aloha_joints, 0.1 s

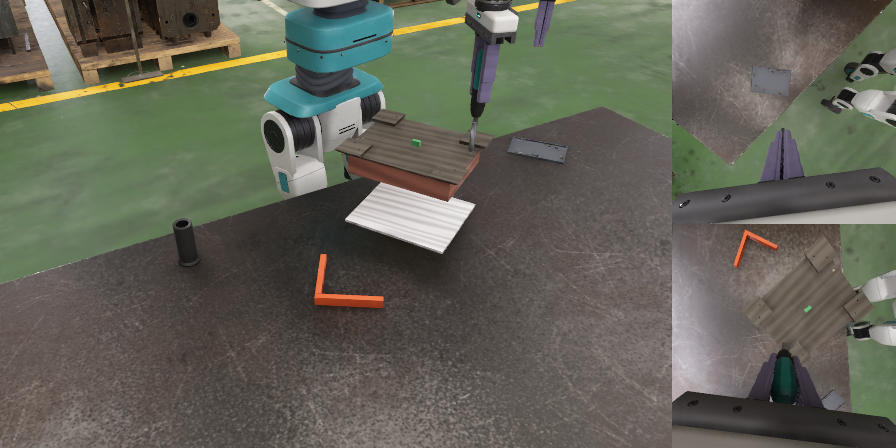R joints 113 11 -113 55 -61 88 159, 583 -102 319, 1 1 -100, -87 49 0, 27. L joints 69 73 -55 110 -91 106 -15, 400 390 261, -1 1 -100, -76 -65 0, 2. Torso joints 401. Base. Camera 1230 -1032 802, -61 52 -59, 65 76 0
[1.203, 1.279, -0.962, 1.913, -1.589, 1.854, -0.266, 0.01, 1.966, 0.187, -1.979, 0.962, -1.066, 1.531, 2.775, 0.21, 0.401, 0.000, 0.000, 0.000]

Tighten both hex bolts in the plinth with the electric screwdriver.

[1.198, 1.281, -0.964, 1.914, -1.593, 1.847, -0.267, 0.00, 1.966, 0.176, -1.975, 0.943, -1.065, 1.550, 2.660, 0.13, 0.404, 0.000, 0.000, 0.000]
